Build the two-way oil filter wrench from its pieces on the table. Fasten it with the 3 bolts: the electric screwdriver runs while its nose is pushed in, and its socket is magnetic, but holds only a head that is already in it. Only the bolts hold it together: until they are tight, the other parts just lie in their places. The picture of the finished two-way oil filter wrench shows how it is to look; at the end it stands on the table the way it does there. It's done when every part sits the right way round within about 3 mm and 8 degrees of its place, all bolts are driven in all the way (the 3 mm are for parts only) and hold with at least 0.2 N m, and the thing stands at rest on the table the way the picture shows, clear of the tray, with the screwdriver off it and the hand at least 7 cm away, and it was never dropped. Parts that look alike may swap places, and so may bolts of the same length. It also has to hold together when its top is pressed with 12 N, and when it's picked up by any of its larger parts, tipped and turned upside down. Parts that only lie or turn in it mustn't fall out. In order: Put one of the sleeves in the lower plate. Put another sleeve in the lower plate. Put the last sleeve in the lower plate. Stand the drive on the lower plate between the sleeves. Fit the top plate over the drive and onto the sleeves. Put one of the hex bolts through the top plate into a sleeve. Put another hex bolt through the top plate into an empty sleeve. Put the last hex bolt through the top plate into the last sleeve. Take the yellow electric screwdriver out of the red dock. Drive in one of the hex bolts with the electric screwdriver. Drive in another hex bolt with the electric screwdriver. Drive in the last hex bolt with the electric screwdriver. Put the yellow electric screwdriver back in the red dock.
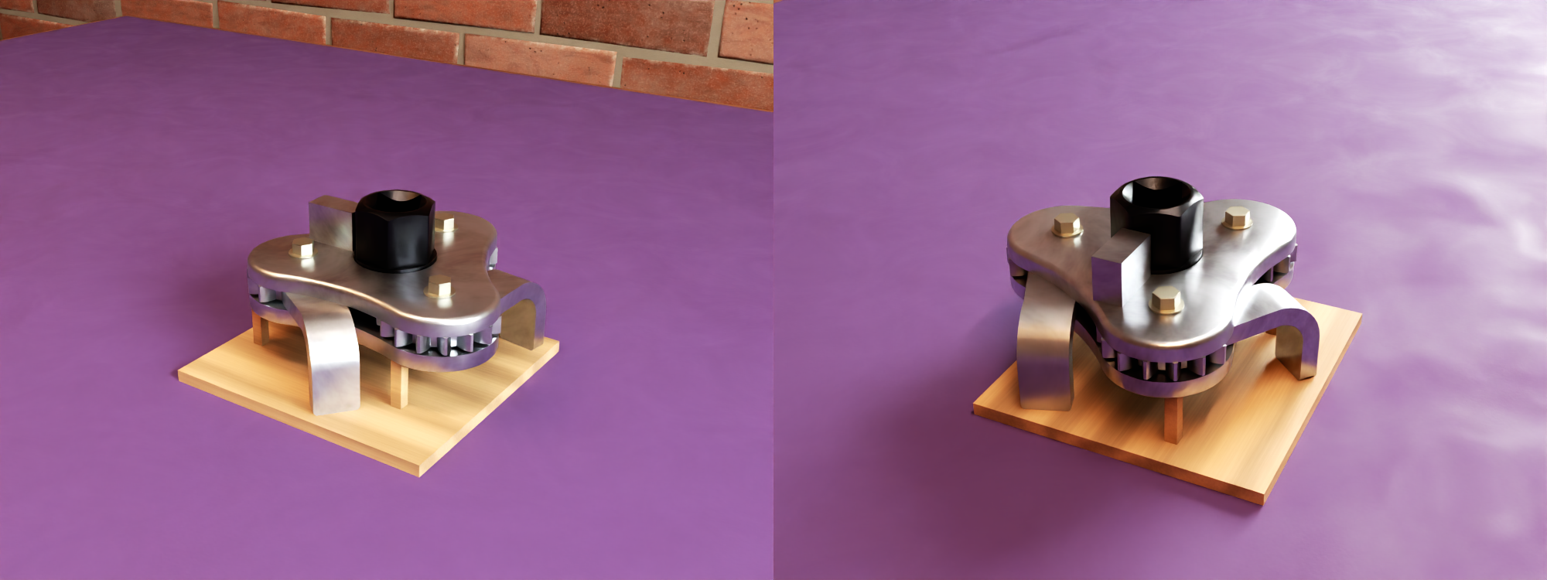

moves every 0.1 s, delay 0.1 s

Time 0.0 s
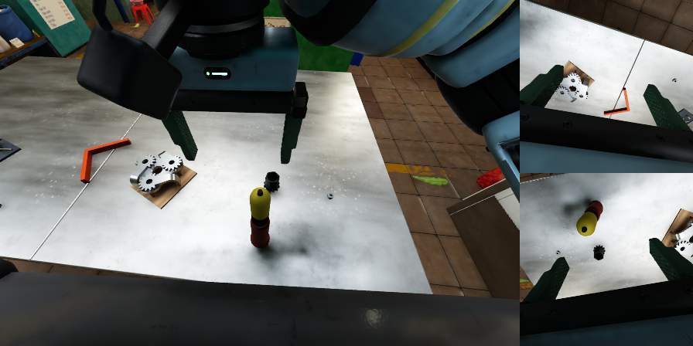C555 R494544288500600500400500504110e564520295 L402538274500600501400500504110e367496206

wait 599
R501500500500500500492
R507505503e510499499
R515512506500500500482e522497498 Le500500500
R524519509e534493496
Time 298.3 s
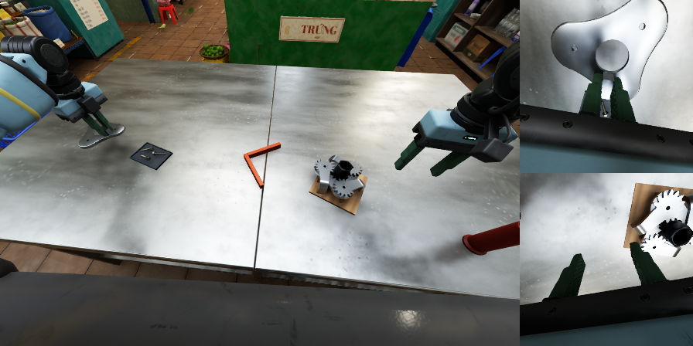C555 R586580309500600500403500523063e637542253 L380597357500600500533500594013e383551280

B500471499
B500475500
B500481501
B500487500
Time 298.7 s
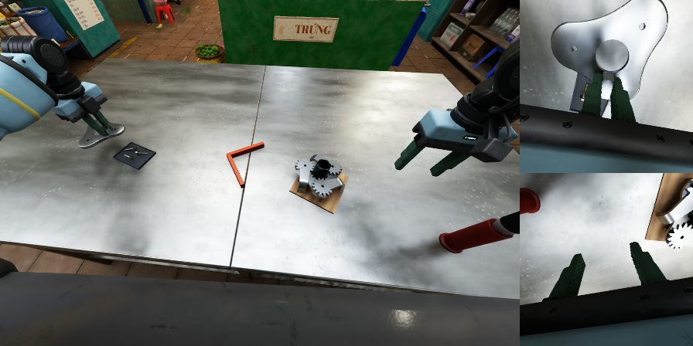C555 R586580309500600500403500523063e637542253 L380597357500600500533500594013e383551280

B500493500
hold
hold
hold
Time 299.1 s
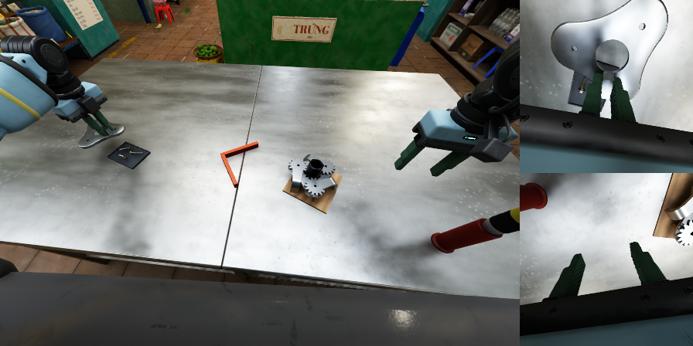C555 R586580309500600500403500523063e637542253 L380597357500600500533500594013e383551280

hold
hold
hold
hold
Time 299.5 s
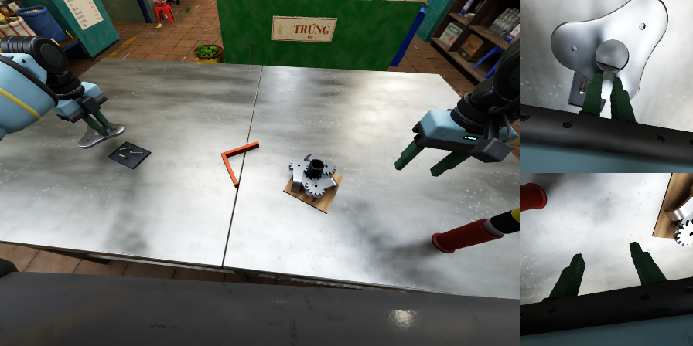C555 R586580309500600500403500523063e637542253 L380597357500600500533500594013e383551280

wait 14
L501490499
L503480499500501501500
L514477496500506501500
L529481492500511501500
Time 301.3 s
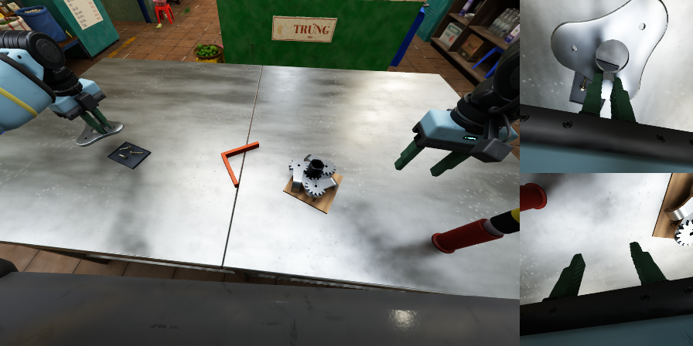C555 R586580309500600500403500523063e637542253 L381592357500600500534500594013e383550280

L539486489500515500500
L544489488500517500500
L546490487500518500500
L547489487500519501500e502499502
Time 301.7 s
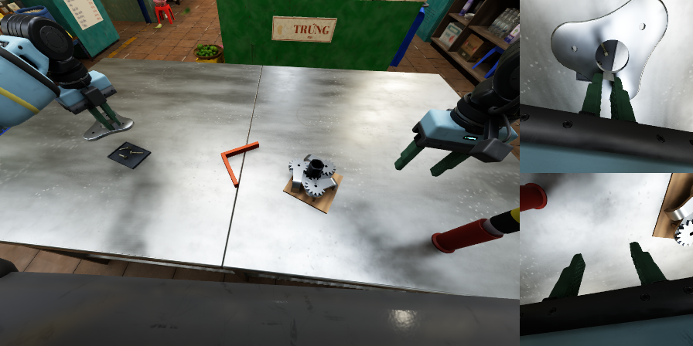C555 R586580309500600500403500523063e637542253 L398587352500600500555500584013e382551279

L547489487500519500500e502492503
L546490487500518500500e504490505
L546490487501518500500e506489506
L546491488500518500500e508490509
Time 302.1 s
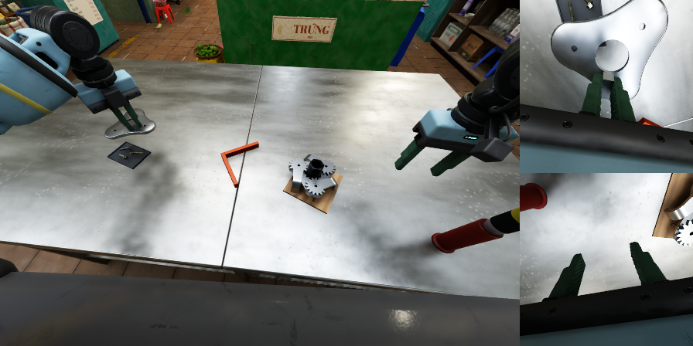C555 R586580309500600500403500523063e637541253 L418584347499600500576500565013e383548281

L546491488500518500500e510488510
L546493487500518501500
L546491488501518500500e516491512
L546496488500518500500e516489512
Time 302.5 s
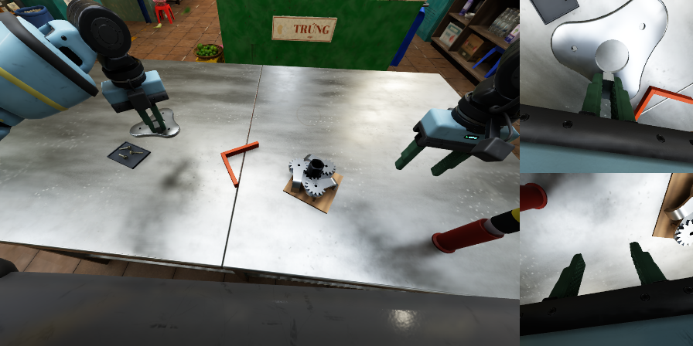C555 R586579309500600500403500523063e637542253 L438581342499600500591501542013e389544286

L546494488501518500500
L546495487501518501500
L547496487501519500500e525497514
L547497488500518500500
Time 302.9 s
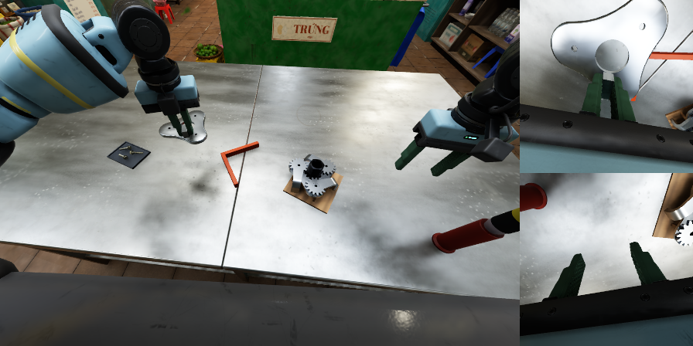C555 R586579309500600500403500523063e637541253 L458579336499600500599501516013e399542293

L546497488500518500500
L546498487501518500500e528490511
L546500487501518500500e528487510
L546501487501518500500
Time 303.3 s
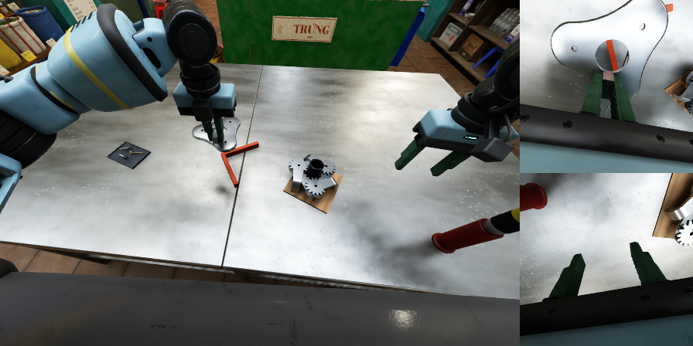C555 R586580309500600500403500523063e637542253 L479580331499600500599501488013e413539298

L547503487500517500500
L549502487501517499500e538498507
L549503487501516499500
L549502487501515500500
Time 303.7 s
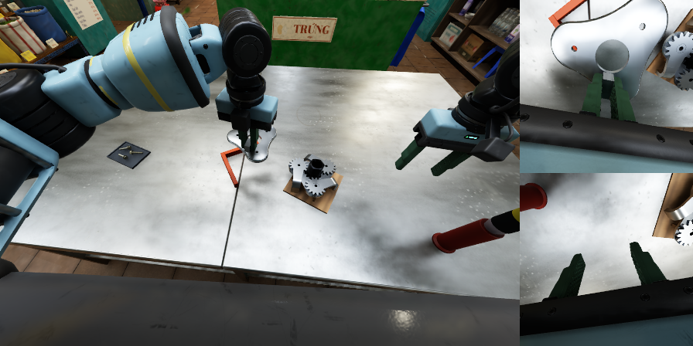C555 R586579309500600500403500523063e637541253 L500582325499600500593501462013e430539302

L549504487501512500500
L548504487501509499500e542499499
L545504488
L541503488
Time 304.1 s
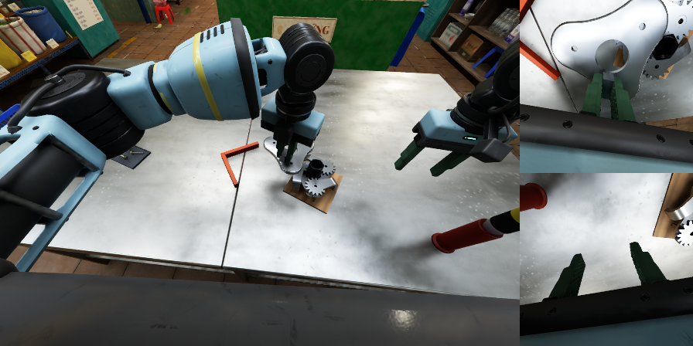C555 R586579309500600500403500523063e637542253 L518584320499600500586501448013e444539302

L532504491501500500500
L523506494
L513504497
hold
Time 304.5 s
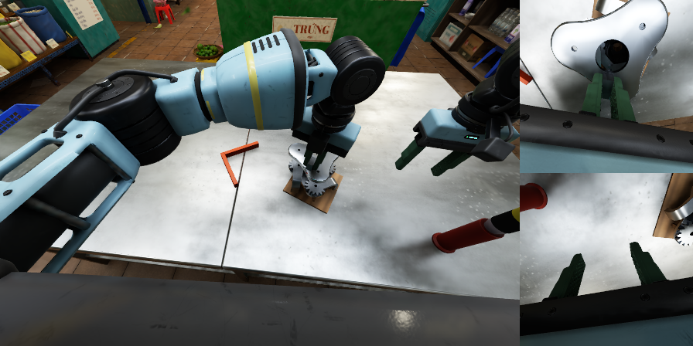C555 R586579309500600500403500523063e637541253 L533587316498600500585502447013e459540299

hold
L499498501501500499500
hold
L500498500
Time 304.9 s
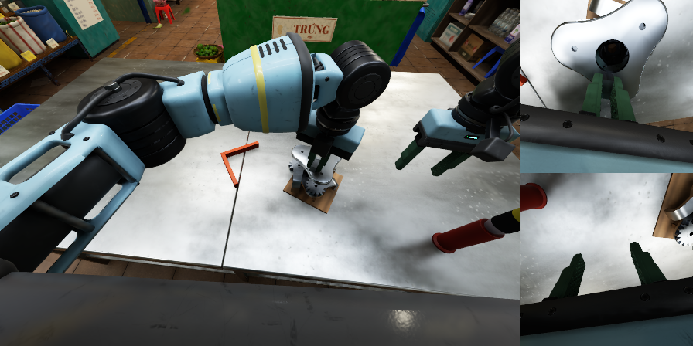C555 R586579309500600500403500523063e637541253 L534587316499600501585501448013e459540299

hold
hold
L500498500501500499500
hold
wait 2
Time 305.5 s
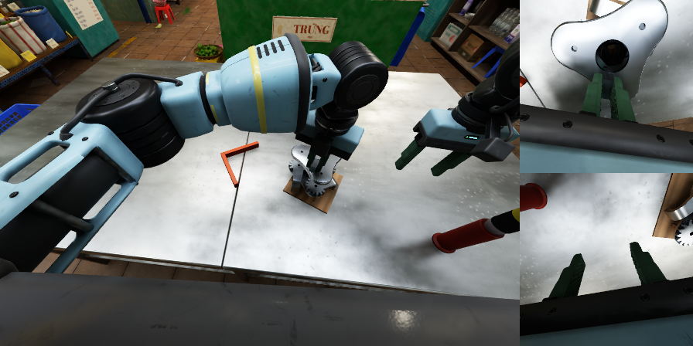C555 R586579309500600500403500523063e637541253 L534587316500600501585501448013e459540299

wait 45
L501500500500500499500
L501504499
L501505499
L501504500
L501502500
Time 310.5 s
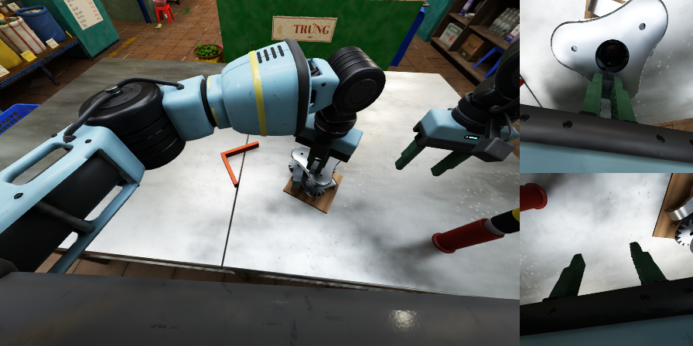C555 R586579309500600500403500523063e637541253 L534589316500600500585500448013e459542299

L500502500
L500504500
L500507500
L500508500
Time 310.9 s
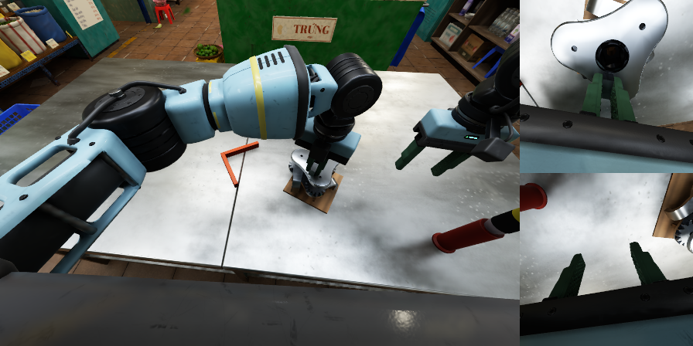C555 R586579309500600500403500523063e637541253 L534592316500600500585500448013e459543299

L500508500
L500507500501499499500
L501505499501497499500
L500502500501500500500
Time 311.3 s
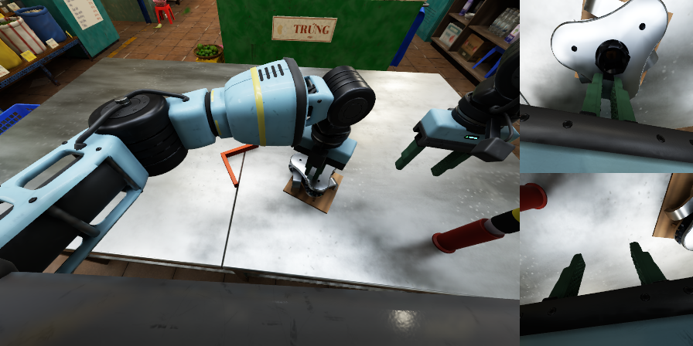C555 R586579309500600500403500523063e637541253 L534596316501600501586500449013e458546299

L499502500501505500500
L500502500500503500500
L501502499500497499500
L501501499
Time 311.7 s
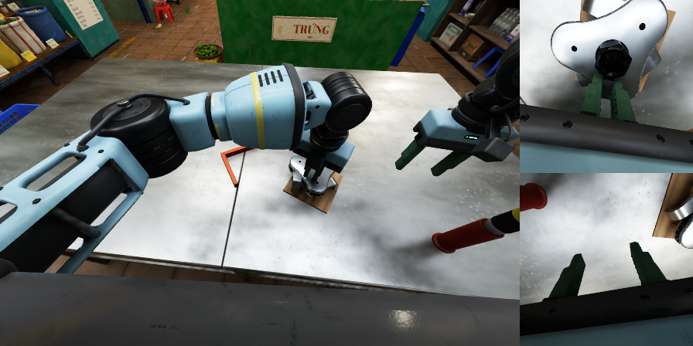C555 R586579309500600500403500523063e637541253 L534598316500600500585500447013e459547299

L500501500501501499500
L500501500
L500501500
hold
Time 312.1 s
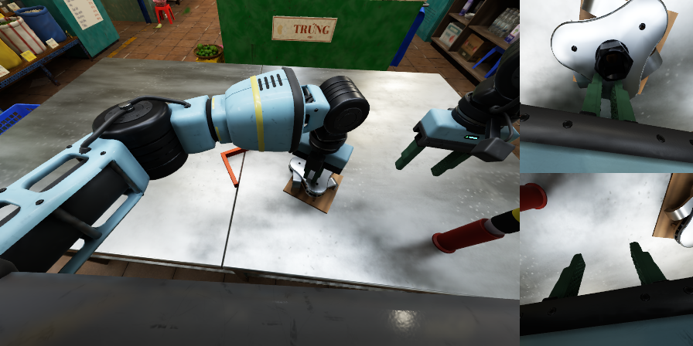C555 R586579309500600500403500523063e637541253 L534599316501600501585500447013e458547299

hold
hold
hold
Le506533492
Le506533492
Le506533492
Le506533492
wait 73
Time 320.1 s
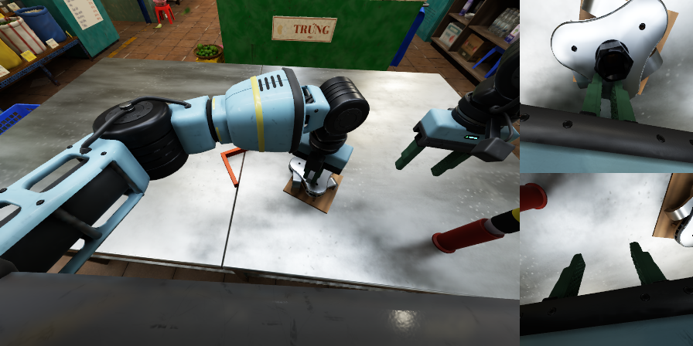C555 R586579309500600500403500523063e637541253 L534599316501600501585500447013e458547299

hold
hold
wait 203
L500501500500500500517
hold
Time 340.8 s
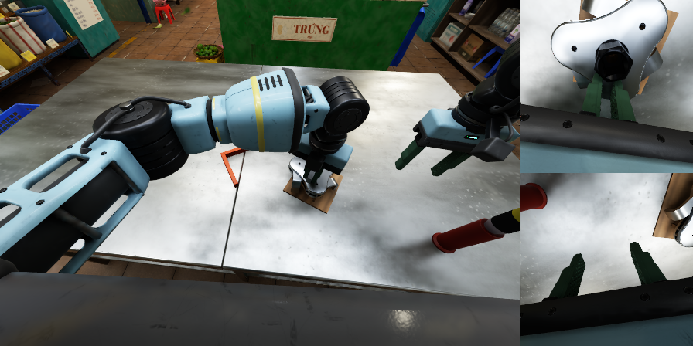C555 R586579309500600500403500523063e637541253 L534599316501600501585500447013e458547299

hold
hold
L500497500
L500487500
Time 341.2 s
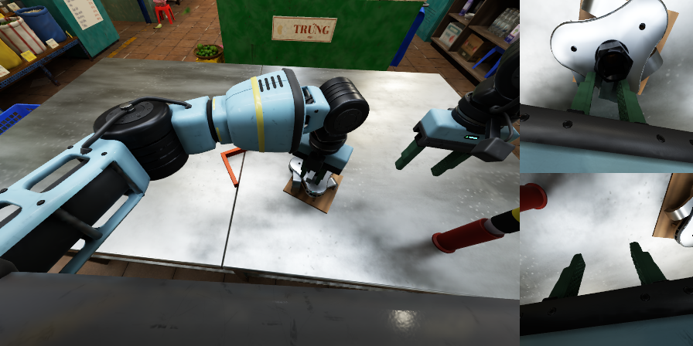C555 R586579309500600500403500523063e637541253 L534599316501600501585500447030e458547299

L497478500500499500500
L490477502499495499500
L482481505499491498504
L473488507499486497500
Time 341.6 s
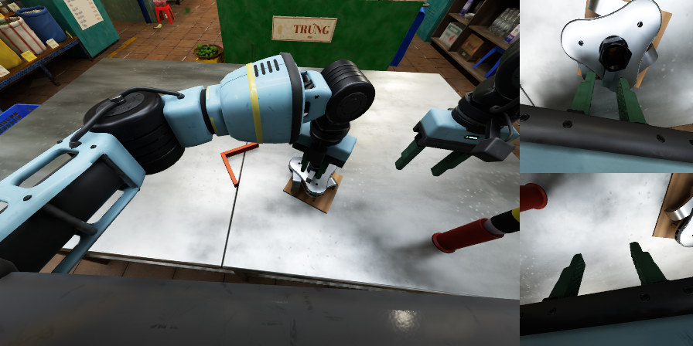C555 R586579309500600500403500523063e637541253 L531591317502600500588499452031e454544301

L468494508499483497500
L466497508499483497500
L467497508499483497500e463501502
L467497509498482497500
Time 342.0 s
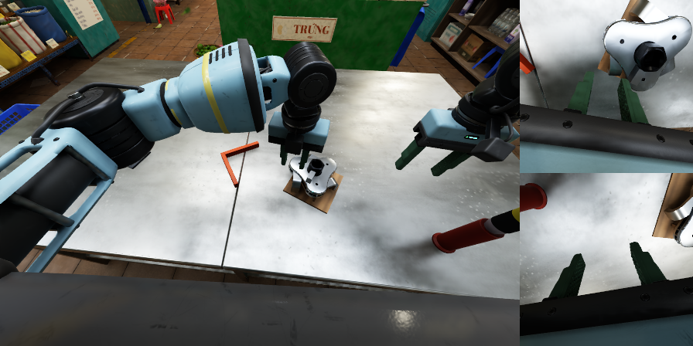C555 R586579309500600500403500523063e637542253 L518588320507600500596494474034e437545302

L467497509498482497500
L466498509498483496500
L466498509498483496500
L466498509497483497500
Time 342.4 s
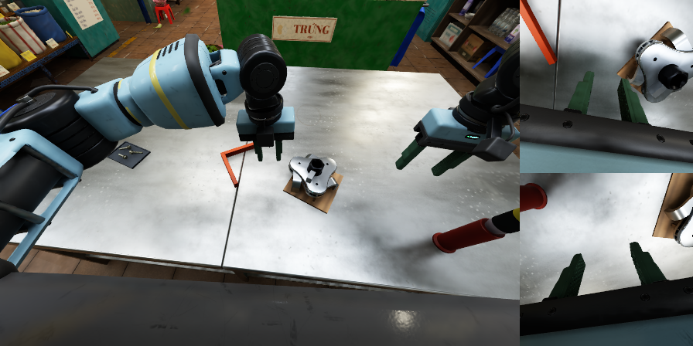C555 R586579309500600500403500523063e637541253 L503586324513599500599487501034e422547300

L467498508497483497504
L467499508497483497500e468501490
L466500508497482497500
L466499508497483497500
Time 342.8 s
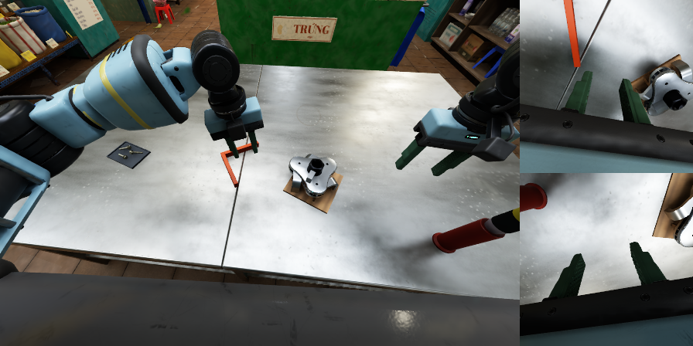C555 R586579309500600500403500523063e637541253 L488586328518598500595483527038e408548296

L466500507496483497500
L466500508496483496500
L466501508496483496500
L466502509496483497500
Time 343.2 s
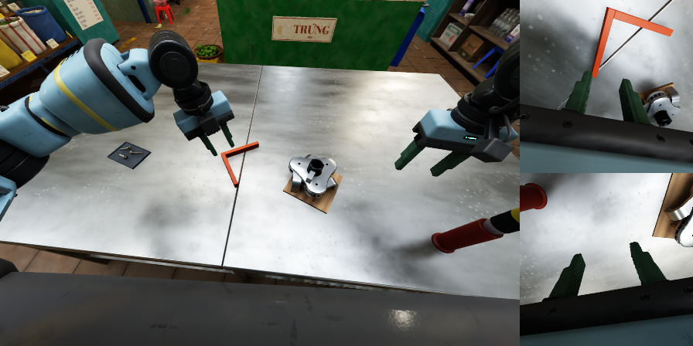C555 R586579309500600500403500523063e637542253 L473586331523597500583480552038e395550290

L466503509495483497500e476499485
L466503509495483497500
L466503509495483497504
L467504509495483496500
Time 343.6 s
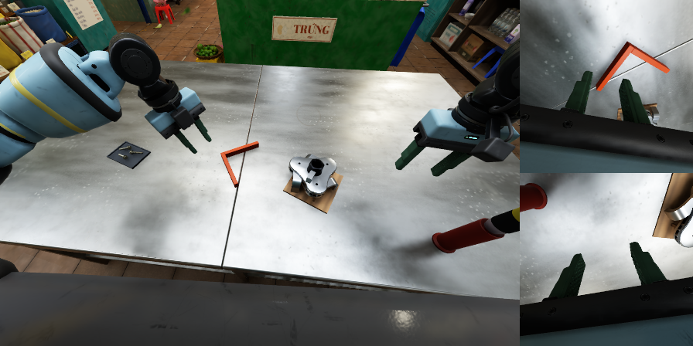C555 R586579309500600500403500523063e637541253 L458587334528596500566481573038e386550283

L467504509495484496500
L466505508495484497497
L466505508494483497500
L466506508494483497500
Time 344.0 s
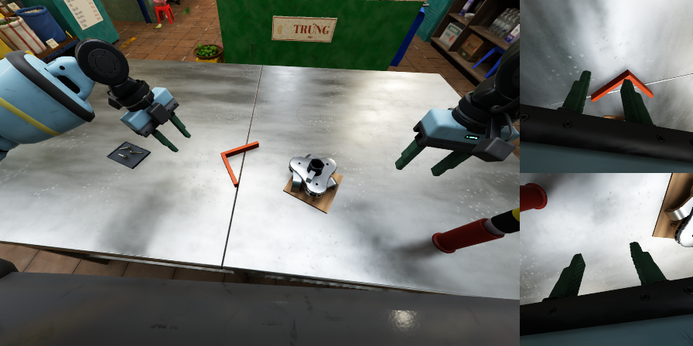C555 R586579309500600500403500523063e637541253 L443589338533594500544484588039e379551276

L466506509494484497500
L464507510494484497500e490498490
L461508510493484496500
L459509510493484496500
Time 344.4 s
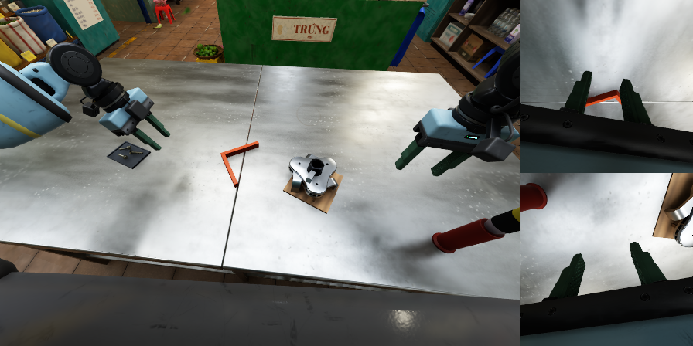C555 R586579309500600500403500523063e637541253 L428592342538593500520491598039e374551272

L457510510494486497500
L455511511496489498500
L455512511497493499500
L457512510
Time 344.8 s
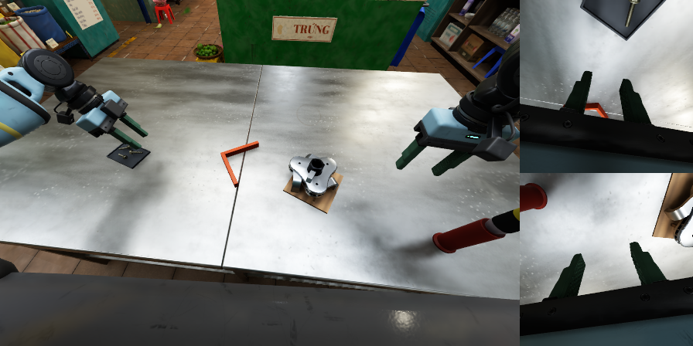C555 R586579309500600500403500523063e637541253 L409596346542591500501499600039e373552270

L464512509e504498505
L477515506
L489515503
L496510501
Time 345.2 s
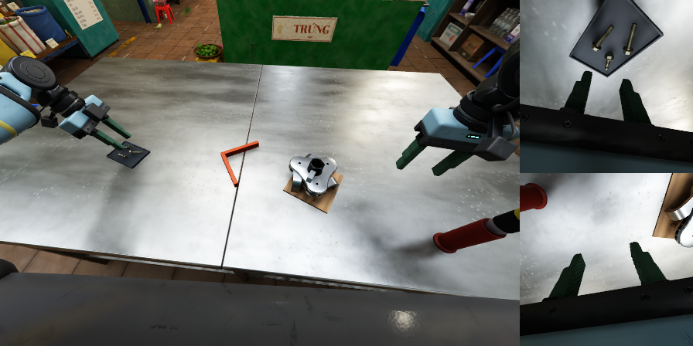C555 R586578309500600500403500523063e637541253 L395602349543590500500500600039e375552272

L499503500
hold
hold
hold
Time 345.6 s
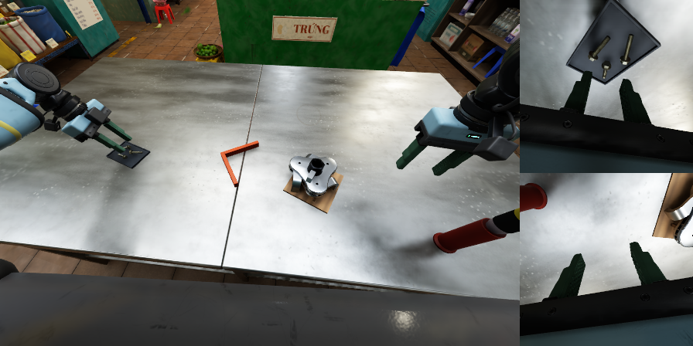C555 R586578309500600500403500523063e637541253 L395603349542591500500500600039e375552272

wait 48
L501502500500499500487
L502507499500496500500
L503511498500495500483
L503512499500496500500
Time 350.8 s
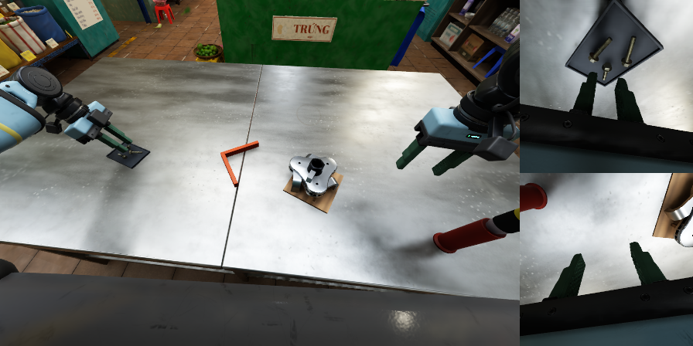C555 R586578309500600500403500523063e637541253 L396606349542591502496500600019e374554271

L502512500500497500500
L501512500
L500509500500499500496
hold
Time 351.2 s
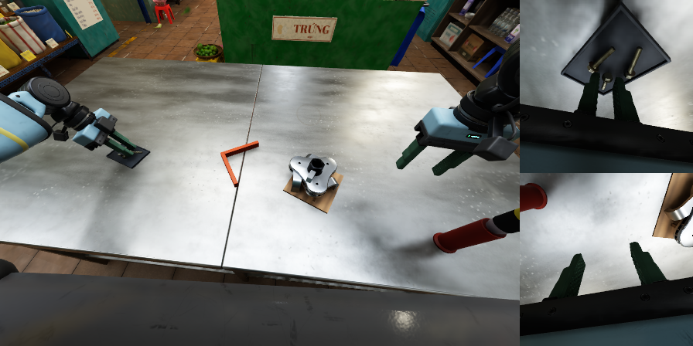C555 R586578309500600500403500523063e637541253 L396611349542591503493500600015e374556270

L500501500500500501484
hold
hold
hold
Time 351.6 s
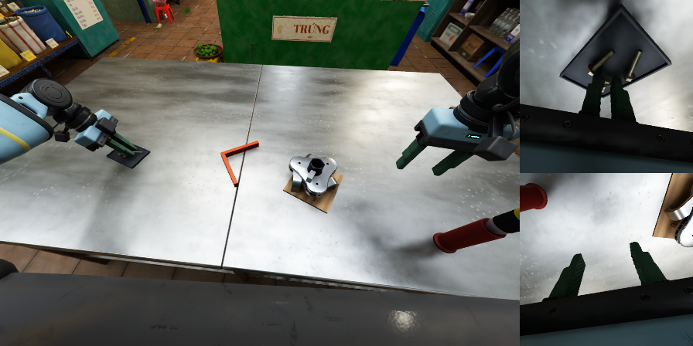C555 R586578309500600500403500523063e637541253 L396611349541591503493500600013e374556270

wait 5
Le507522498
hold
hold
hold
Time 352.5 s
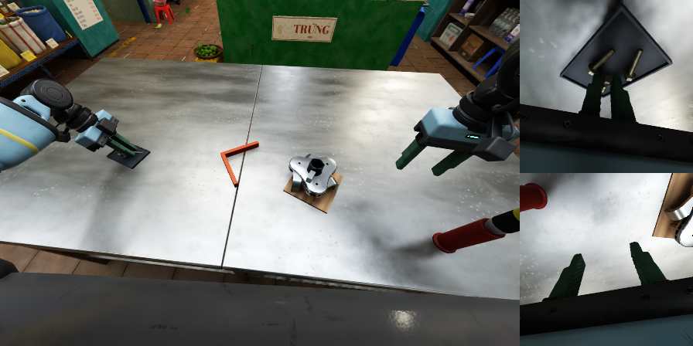C555 R586579309500600500403500523063e637541253 L396611349542591503492500600013e376561270

L500500500500500500500
hold
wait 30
L500492500
L502481499500499500500
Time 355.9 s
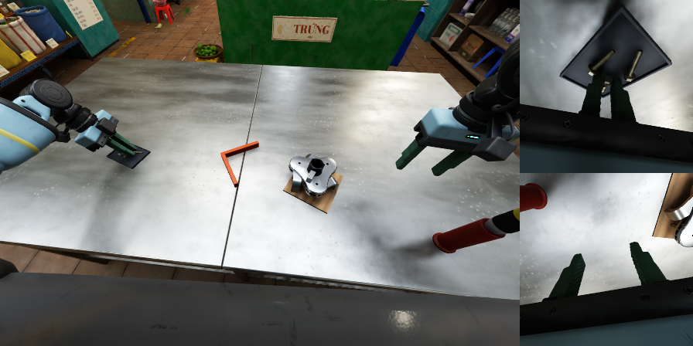C555 R586579309500600500403500523063e637541253 L396610349542591503492500600013e376561270

L509479498496495499500
L518485497492491497500
L524489496490488496500
L526490496489487497500
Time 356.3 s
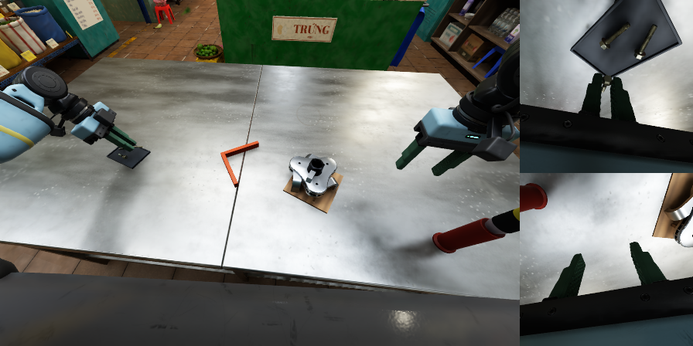C555 R586579309500600500403500523063e637541253 L403603348544590500480510598013e376560271

L527491496489487497500
L528492496489486496500
L527493495488486497500
L527492495488487497500
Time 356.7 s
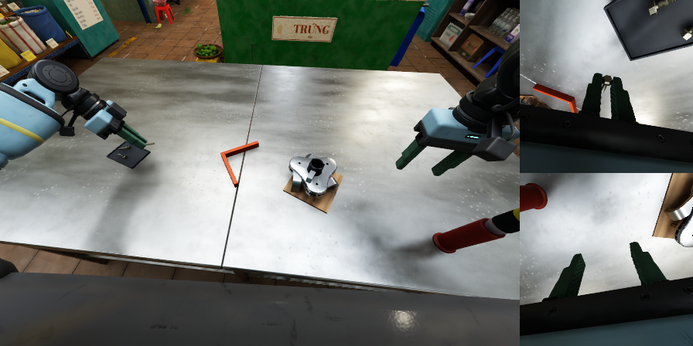C555 R586579309500600500403500523063e637541253 L415599346549587495461527588013e378561273

L527491496488487497500
L527491496488487498500e506498506
L527491496488487498500
L527492496487487498500
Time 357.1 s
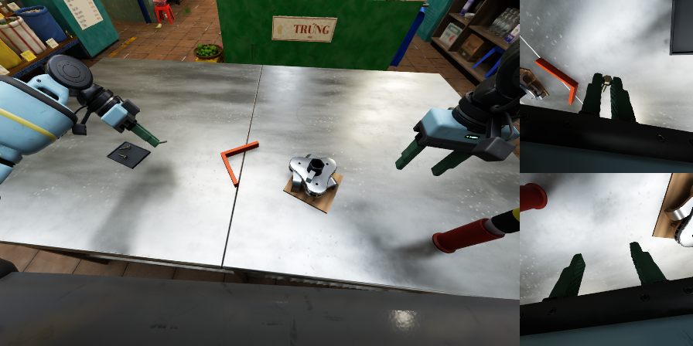C555 R586579309500600500403500523063e637541253 L427596344553584490446543573013e381561275

L527493496487488498500
L527493496487488499500
L527493496487488499500
L528493496487488499500
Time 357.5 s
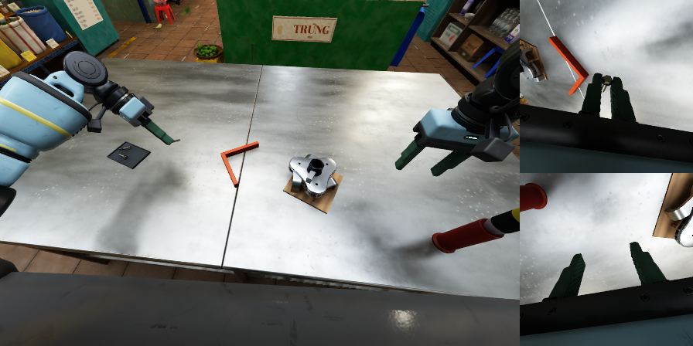C555 R586579309500600500403500523063e637541253 L439593343558580484436557552013e385562279

L527493496486488499500
L527494495486488499500
L527494495486488500500
L527494495486489500500e509499507
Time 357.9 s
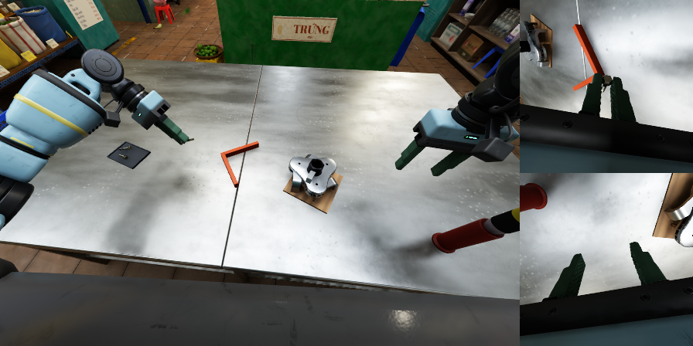C555 R586579309500600500403500523063e637541253 L451590341562576479429565526013e389563282

L527494496486489500500
L526495496486489501500
L526496495486489501500
L527496495485490501500
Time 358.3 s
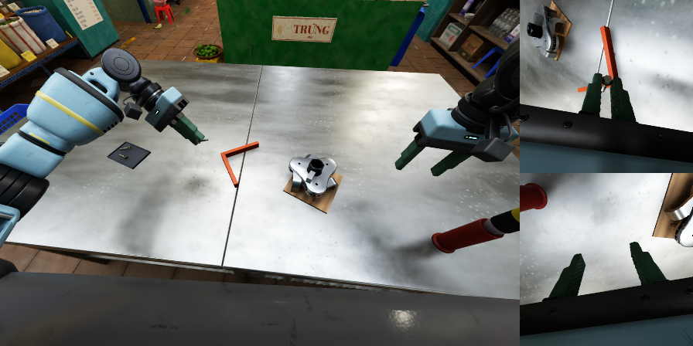C555 R586579309500600500403500523063e637541253 L462588339565571474426567500013e394563285

L527497495485490501500
L526497496485490501500
L526497496485490501500
L527497496485490502500
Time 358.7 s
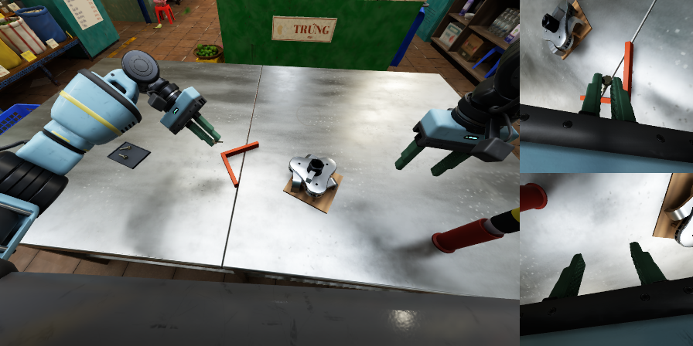C555 R586579309500600500403500523063e637541253 L474587337569565468427563473013e400565288

L527497496485491502500
L527498496485491502500e513499507
L527499496485491503500
L526499496485491503500
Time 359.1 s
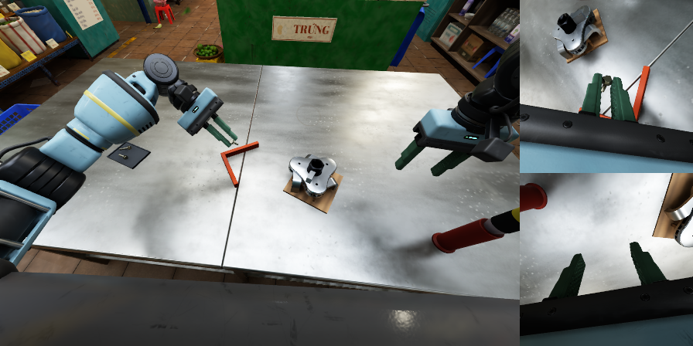C555 R586579309500600500403500523063e637541253 L486586335571560464431552450013e406565291

L526499495484492503500
L527499496484492503500
L527499496485492503500
L526500496485492504500
